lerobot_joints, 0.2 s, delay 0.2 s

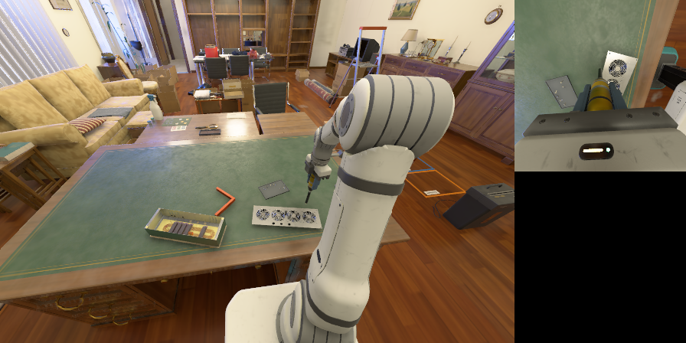R joints 20 16 113 0 50 -118, 491 -156 183, 0 0 -100, -99 -13 0, 33. Torso joints 430. Base. Camera 7 140 709, 74 -9 -66, -12 -99 0
{"j1.pos": 19.9, "j2.pos": 16.3, "j3.pos": 113.4, "j4.pos": -0.2, "j5.pos": 50.5, "j6.pos": -117.8, "grip.pos": 30, "t1.pos": 430.0, "forward.pos": 0.0, "left.pos": 0.0, "turn_left.pos": 0.0}

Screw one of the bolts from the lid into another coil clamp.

{"j1.pos": 8.7, "j2.pos": 17.7, "j3.pos": 110.2, "j4.pos": 0.2, "j5.pos": 51.9, "j6.pos": -118.6, "grip.pos": 0, "t1.pos": 430.1, "forward.pos": -0.1, "left.pos": 0.0, "turn_left.pos": 0.0}
